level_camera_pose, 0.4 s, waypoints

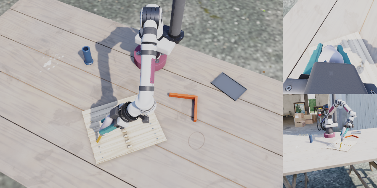R -144 937 476, -65 76 4, 7 1 100, 36. Camera 1091, 0 83 56, 100 0 0
R464734369435576504507501600036

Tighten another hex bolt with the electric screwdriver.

R468735369427569505507500600026
